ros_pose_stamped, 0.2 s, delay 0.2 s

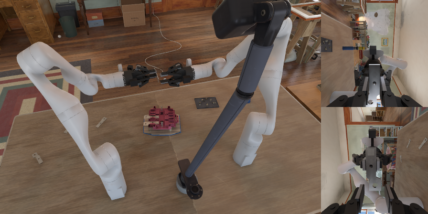R 410 -2 339, -1 100 -1, 0 -1 -100, 37. L 451 56 346, 1 -100 0, 0 0 100, 19. Camera -408 223 989, 68 -17 -71, -25 -97 -1
right_pose: {position: {x: 0.4102, y: -0.0024, z: 0.3394}, orientation: {x: -0.710, y: -0.003, z: 0.005, w: 0.704}}
right_gripper: {position: 0.0370}
left_pose: {position: {x: 0.4511, y: 0.0564, z: 0.3455}, orientation: {x: 0.707, y: 0.002, z: 0.002, w: 0.707}}
left_gripper: {position: 0.0188}

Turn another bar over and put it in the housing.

right_pose: {position: {x: 0.4097, y: 0.0126, z: 0.3384}, orientation: {x: -0.710, y: -0.004, z: 0.005, w: 0.704}}
left_pose: {position: {x: 0.4511, y: 0.0565, z: 0.3456}, orientation: {x: 0.707, y: 0.002, z: 0.002, w: 0.707}}
left_gripper: {position: 0.0143}
